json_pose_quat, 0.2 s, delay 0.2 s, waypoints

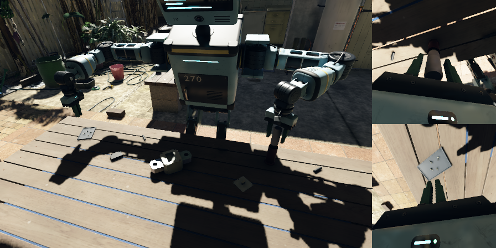R 351 -647 131, 0 0 -100, 100 0 0, 8. L 340 372 144, 0 0 -100, -50 -87 0, 52. Base. Camera 1108 221 690, -79 -26 -55, -28 96 -4
{"right": {"position": [0.351, -0.647, 0.131], "rotation": [0.001, 0.706, 0.708, 0.000], "gripper": 0.008}, "left": {"position": [0.340, 0.372, 0.144], "rotation": [0.001, 0.966, -0.259, 0.001], "gripper": 0.052}, "base": [0.000, 0.000, 0.000]}

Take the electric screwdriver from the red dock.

{"right": {"rotation": [0.000, 0.701, 0.713, 0.000], "gripper": 0.009}, "left": {"position": [0.341, 0.373, 0.137], "rotation": [-0.001, 0.964, -0.266, 0.000]}, "base": [0.000, 0.001, 0.000]}
